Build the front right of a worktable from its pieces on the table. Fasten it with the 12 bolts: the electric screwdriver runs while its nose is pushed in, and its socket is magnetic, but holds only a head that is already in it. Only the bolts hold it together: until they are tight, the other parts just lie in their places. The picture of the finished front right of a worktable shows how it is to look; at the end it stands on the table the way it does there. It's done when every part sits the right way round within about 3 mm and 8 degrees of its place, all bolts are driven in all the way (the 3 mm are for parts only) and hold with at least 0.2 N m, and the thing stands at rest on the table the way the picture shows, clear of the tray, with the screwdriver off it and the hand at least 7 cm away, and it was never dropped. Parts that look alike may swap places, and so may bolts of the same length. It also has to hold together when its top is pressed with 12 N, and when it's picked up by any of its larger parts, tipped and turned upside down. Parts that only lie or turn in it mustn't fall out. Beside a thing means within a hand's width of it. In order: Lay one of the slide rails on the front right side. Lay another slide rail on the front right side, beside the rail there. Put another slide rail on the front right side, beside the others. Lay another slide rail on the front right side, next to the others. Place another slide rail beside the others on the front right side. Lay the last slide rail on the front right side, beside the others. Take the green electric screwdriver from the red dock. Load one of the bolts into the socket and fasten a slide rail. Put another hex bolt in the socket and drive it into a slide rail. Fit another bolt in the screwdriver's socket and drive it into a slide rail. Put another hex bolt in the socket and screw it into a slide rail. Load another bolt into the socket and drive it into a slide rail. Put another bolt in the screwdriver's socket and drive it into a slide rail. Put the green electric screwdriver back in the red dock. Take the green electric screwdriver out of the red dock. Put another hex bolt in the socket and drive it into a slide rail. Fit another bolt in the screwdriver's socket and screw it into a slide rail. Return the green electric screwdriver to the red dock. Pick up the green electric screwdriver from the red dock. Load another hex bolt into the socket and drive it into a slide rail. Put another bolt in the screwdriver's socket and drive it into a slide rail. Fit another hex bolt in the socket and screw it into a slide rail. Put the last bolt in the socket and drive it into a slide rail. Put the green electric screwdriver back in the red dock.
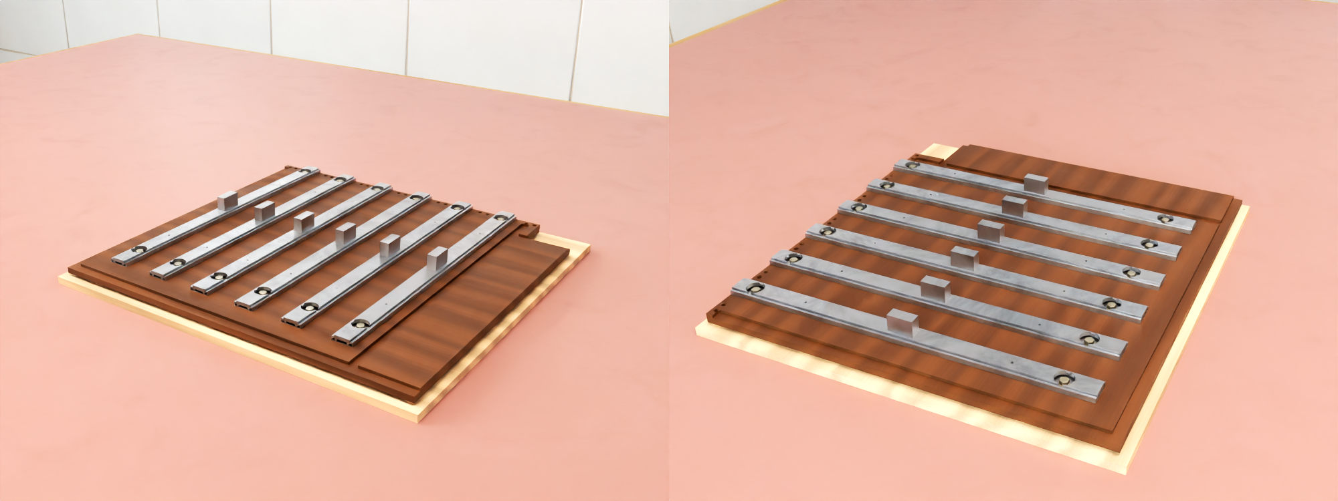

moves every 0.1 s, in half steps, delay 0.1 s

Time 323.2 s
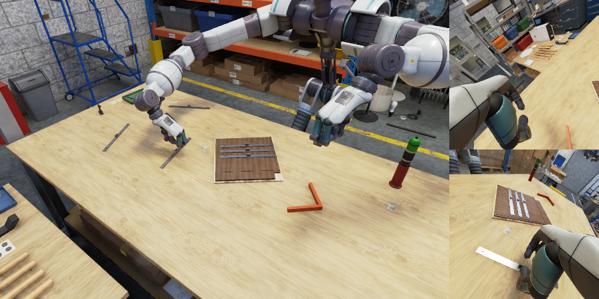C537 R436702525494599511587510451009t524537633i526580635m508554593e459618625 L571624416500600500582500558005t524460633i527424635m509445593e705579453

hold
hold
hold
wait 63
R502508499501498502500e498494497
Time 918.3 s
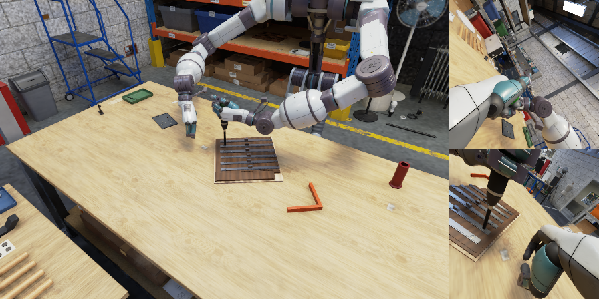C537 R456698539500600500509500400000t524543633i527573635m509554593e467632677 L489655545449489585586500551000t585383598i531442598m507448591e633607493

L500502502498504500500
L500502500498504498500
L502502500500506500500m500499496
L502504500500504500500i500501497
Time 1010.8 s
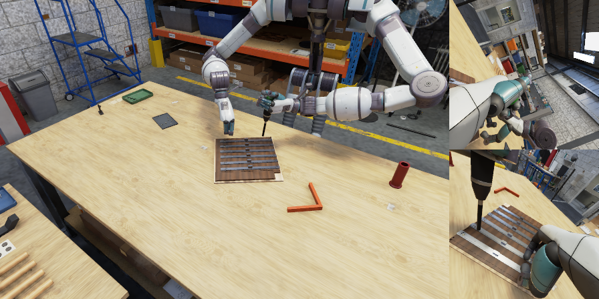C537 R503695541506599509508508401001t524543633i527574636m509555593e482651674 L533645541416479550552496585000t585383598i532444596m507451588e691624501

R535510484487484507500 L515532501492506492500
R521508491493490504500 L502526500
R507502494 L498510498498500498500
L498500498496500499500
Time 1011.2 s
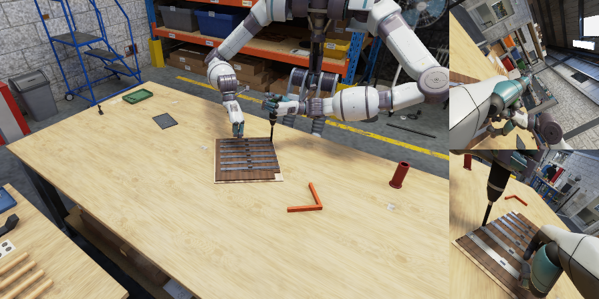C537 R510698537500600500519500402001t524543633i527574636m509555593e484654673 L537652542417489555555498583000t585383598i532444596m507451588e696622501

hold
hold
L502500500
hold
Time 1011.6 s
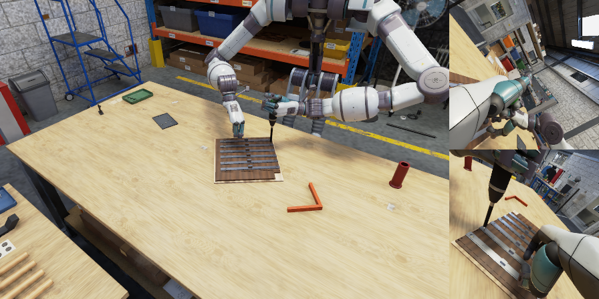C537 R510698537500600500520500402001t524543633i527574636m509555593e484654673 L537652542417489555555499583000t585383598i532444596m507451588e695622501

hold
hold
hold
hold
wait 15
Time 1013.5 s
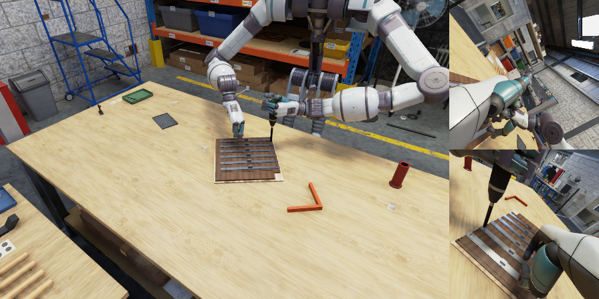C537 R510698537500600500519500402001t524543633i527574636m509555593e484654673 L537652542417489555555499583000t585383598i532444596m507451588e696622501

hold
hold
hold
hold
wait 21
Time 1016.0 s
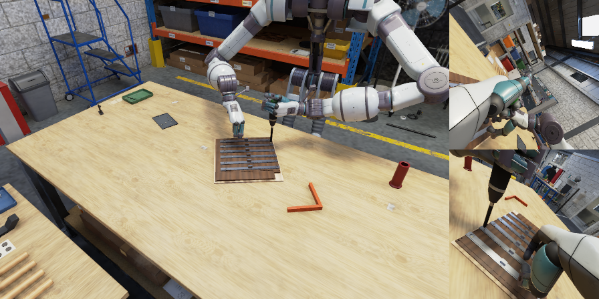C537 R510698537500600500519500402001t524543633i527574636m509555593e484654673 L537652542417489555555499583000t585383598i532444596m507451588e696622501

hold
hold
hold
hold
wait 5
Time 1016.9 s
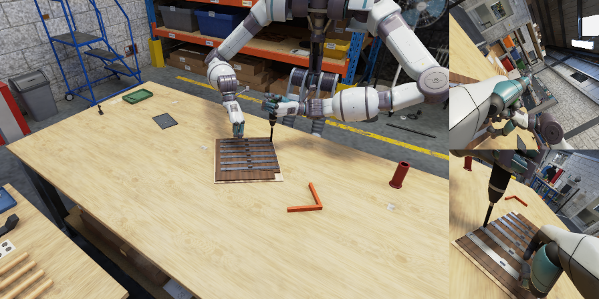C537 R510698537500600500519500402001t524543633i527574636m509555593e484654673 L537652542417489555555499583000t585383598i532444596m507451588e696622501

hold
hold
hold
hold
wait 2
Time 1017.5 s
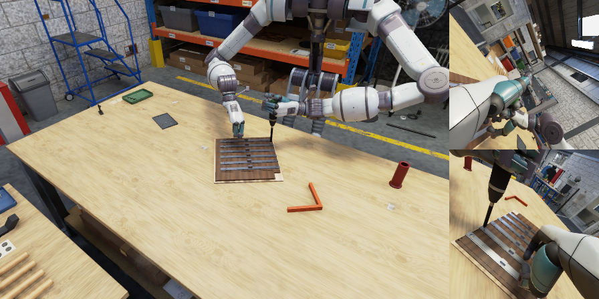C537 R510698537500600500519500402001t524543633i527574636m509555593e484654673 L537652542417489555555499583000t585383598i532444596m507451588e696622501

hold
L501504504495500497500
L501508506493500497500
L501508504494500499500
L500506502
L500504500500502498500
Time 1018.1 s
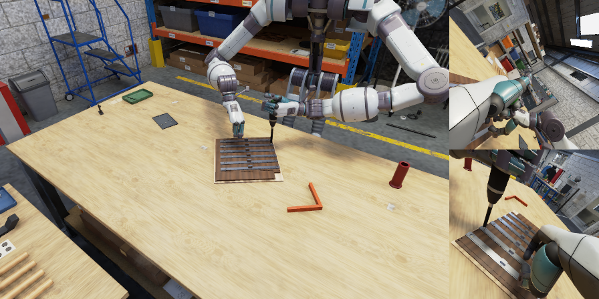C537 R510698537500600500519500402001t524543633i527574636m509555593e484654673 L537654543417491555555502583000t585383598i532444596m507451588e696622502

L500504502500504498500
L500502502498504498500
L500502502498504498500
L500502502500506498500
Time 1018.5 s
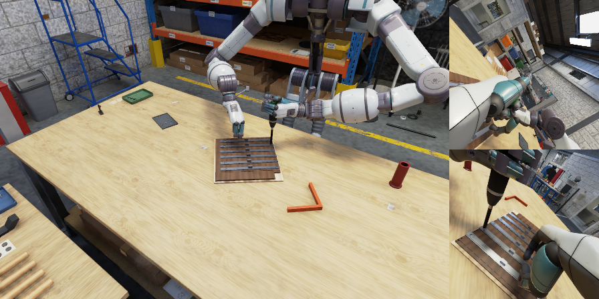C537 R510698537500600500519500402001t524543633i527574636m509555593e484654673 L538655543418491557557502582000t585383598i532444596m507451588e695622502

L500504502500506498500e494492493
L500502502498504498500
L502502502498504498500
L502498502500506498500
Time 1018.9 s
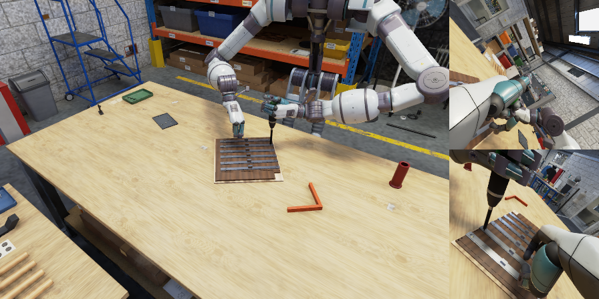C537 R510698537500600500519500402001t524543633i527574636m509555593e484654673 L538656544420491560560502580000t585383598i532444596m507451588e694621501

L502500502500506498500
L500500500498504500500
L500502500498504498500
L500500502500504498500
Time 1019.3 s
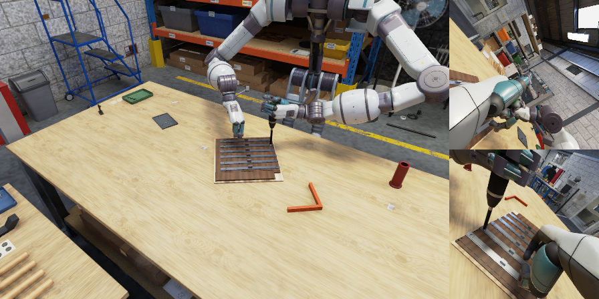C537 R510698537500600500519500402001t524543633i527574636m509555593e484654673 L538656544423491563563502578000t585383598i532444596m507451588e694620500

L503500503500504498500
L502502502498504498500
hold
L500500500
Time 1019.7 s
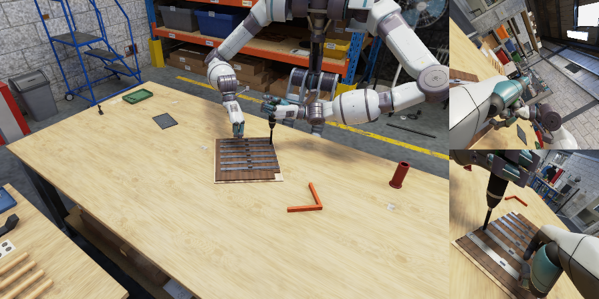C537 R510698537500600500519500402001t524543633i527574636m509555593e484654673 L538656544424491565565501576000t585383598i532444596m507451588e694619499

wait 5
L500500500
L500502500
L500504502
L498504502500500500500
Lm500499495
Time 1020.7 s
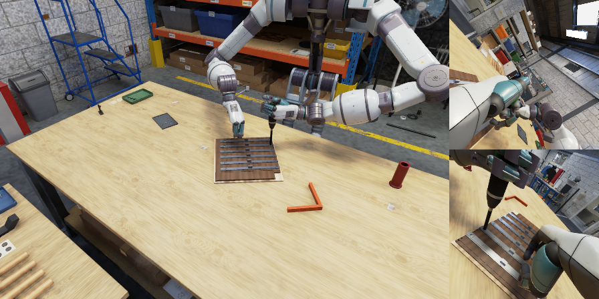C537 R510698537500600500519500402001t524543633i527574636m509555593e484654673 L538657545425492565565502576000t585383598i532444596m507451588e694619499

R500500500
hold
Li500500497
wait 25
L502504498
L502506498
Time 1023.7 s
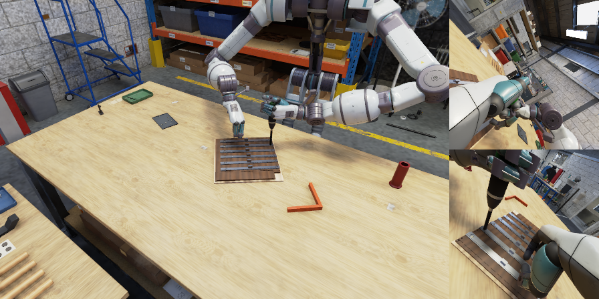C537 R511698537500600500519500402001t524543633i527574636m509555593e484654673 L538657545425492565565502576000t585383598i531444596m507451588e693619499

L500510500
L498510500
hold
hold
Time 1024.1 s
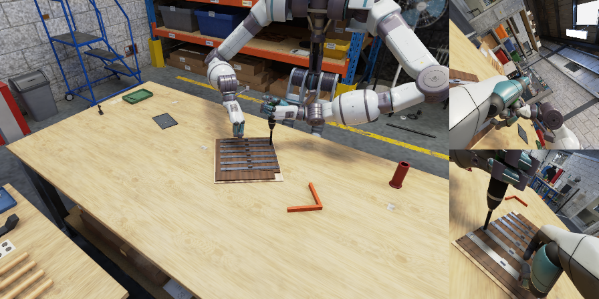C537 R511698537500600500519500402001t524543633i527574636m509555593e484654673 L538657545425493565565502576000t585383598i531444596m507451588e693620499

hold
hold
hold
hold
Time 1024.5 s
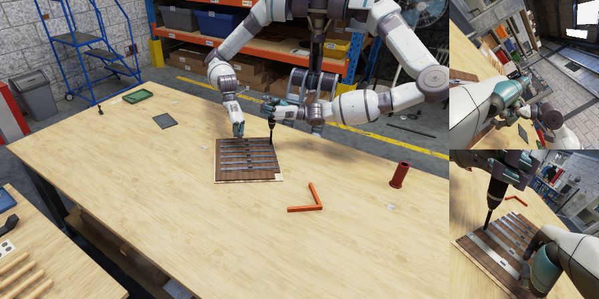C537 R511698537500600500519500402001t524543633i527574636m509555593e484654673 L538657545425493565565502576000t585383598i531444596m507451588e693620499

L502506500
hold
hold
L502504498
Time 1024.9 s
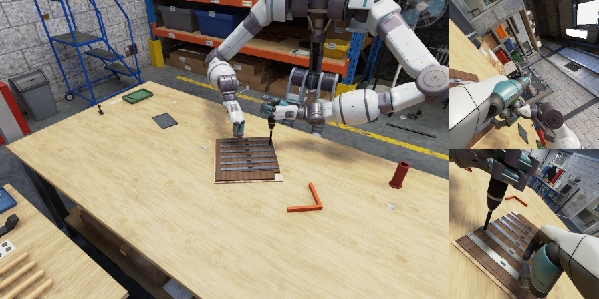C537 R511698537500600500519500402001t524543633i527574636m509555593e484654673 L538658545425493565565502576000t585383598i531444596m507451588e693620499

L503500497
L503498497
L503498495
L503498495
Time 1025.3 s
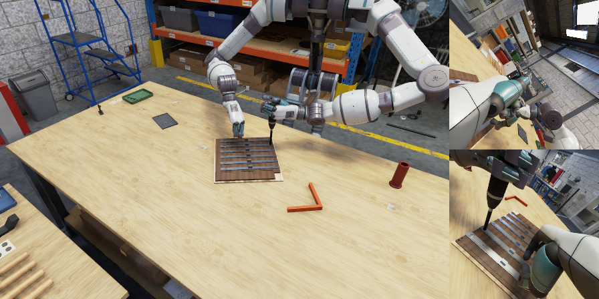C537 R511698537500600500519500402001t524543633i527574636m509555593e484654673 L538657544425492565565502576000t585383598i531444596m507451588e694619499

hold
hold
hold
hold
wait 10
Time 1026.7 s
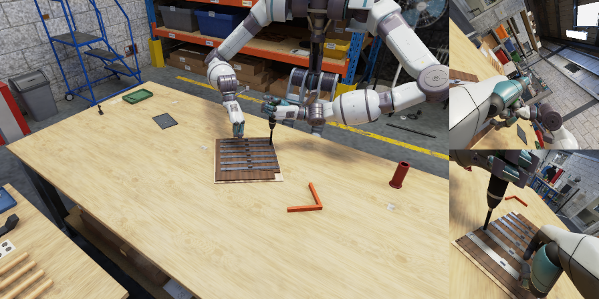C537 R510698537500600500519500402001t524543633i527574636m509555593e484654673 L539657544425491565565502576000t585383598i531444596m507451588e694619499

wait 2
L500504500
L498506502
L497508503e491500498
L498510502
hold
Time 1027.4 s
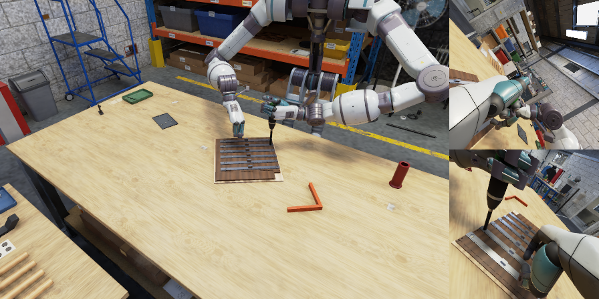C537 R511698537500600500519500402001t524543633i527574636m509555593e484654673 L538657545425492565565502576000t585383598i531444596m507451588e693619499

hold
hold
L500506498
hold
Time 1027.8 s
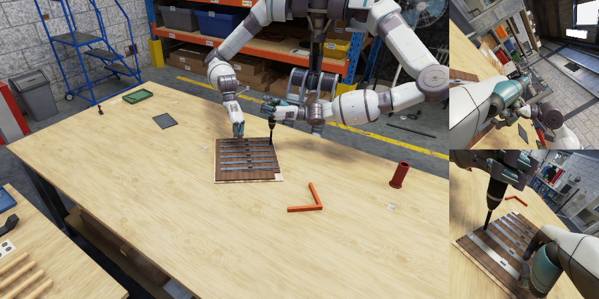C537 R511698537500600500519500402001t524543633i527574636m509555593e484654673 L538658545425493565565502576000t585383598i531444596m507451588e693619499

hold
hold
hold
L500504498
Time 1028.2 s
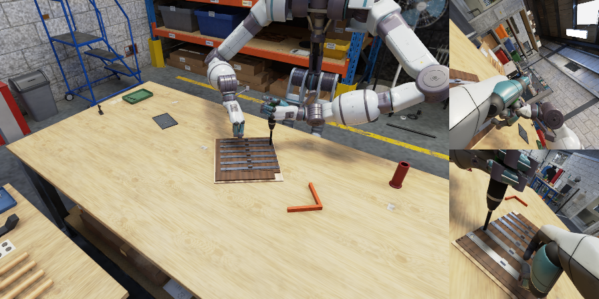C537 R511698537500600500519500402001t524543633i527574636m509555593e484654673 L538658545425493565565502576000t585383598i531444596m507451588e693619499

hold
hold
L500506500
hold
